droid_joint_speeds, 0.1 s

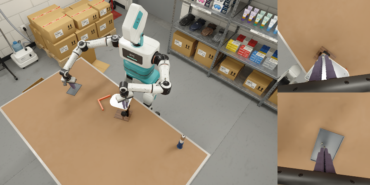R joints 79 55 -102 60 -86 78 161, 476 -493 37, -16 -4 -99, 40 -92 -3, 2. L joints 96 36 -89 94 -84 94 -62, 484 158 235, 0 -1 -100, 86 -51 0, 11. Torso joints 376. Base. Camera 1201 757 1615, -51 -34 -79, -55 84 0

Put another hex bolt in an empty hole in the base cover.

[0.01, 0.09, 0.17, 0.31, 0.28, 0.08, -0.55, 1.00, 0.03, -0.27, 0.05, -0.06, 0.09, -0.07, 0.54, 1.00, 0.021, 0.000, 0.000, 0.00]
